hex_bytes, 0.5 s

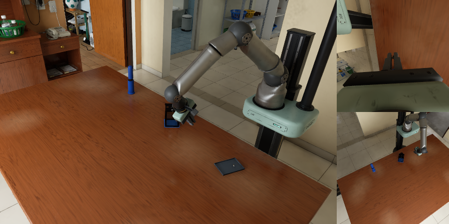R 142 718 1071, 45 83 33, -56 55 -62, 6. Base. Camera 848, 2 53 85, 100 -4 0

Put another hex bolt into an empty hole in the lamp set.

5037847486CD742C34FFF800800800
